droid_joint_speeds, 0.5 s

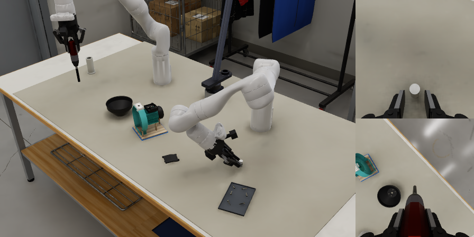R joints 1 36 -18 39 11 106 33, 599 -260 403, -1 0 -100, 71 -70 0, 30. L joints -30 74 -61 100 60 101 158, 359 425 33, -55 43 -72, 62 79 0, 29. Camera 1416 1238 1095, -57 -61 -54, -71 70 -4

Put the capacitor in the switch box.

[0.00, 0.00, 0.00, 0.00, 0.00, 0.00, 0.00, 0.77, 0.00, 0.00, 0.00, 0.01, 0.00, 0.00, 0.00, 0.92]
